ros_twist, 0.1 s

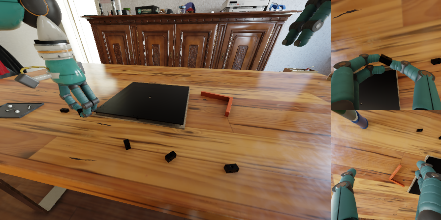R 420 -327 998, 0 0 -100, 0 100 0, 126, tips 0 -75 146, 12 74 147, -12 74 147. L 495 213 809, 0 0 -100, 48 88 0, 12, tips 0 16 132, 12 -19 135, -12 -9 130. Base. Camera 193 -6 1001, 84 -6 -54, -7 -100 0

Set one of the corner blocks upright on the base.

right_twist: {linear: {x: 0.000, y: 0.000, z: 0.000}, angular: {x: 0.00, y: 0.00, z: 0.00}}
right_gripper: {position: 0.126}
right_thumb: {thumb_x: 0.000, thumb_y: 0.000, thumb_z: 0.000}
right_index: {index_x: 0.000, index_y: 0.000, index_z: 0.000}
right_middle: {middle_x: 0.000, middle_y: 0.000, middle_z: 0.000}
left_twist: {linear: {x: 0.147, y: -0.029, z: 0.006}, angular: {x: 0.01, y: 0.02, z: -1.59}}
left_gripper: {position: 0.000}
left_thumb: {thumb_x: 0.000, thumb_y: 0.000, thumb_z: 0.000}
left_index: {index_x: 0.000, index_y: 0.000, index_z: 0.000}
left_middle: {middle_x: 0.000, middle_y: 0.000, middle_z: 0.000}
cmd_vel: {linear: {x: 0.000, y: 0.000}, angular: {z: 0.00}}
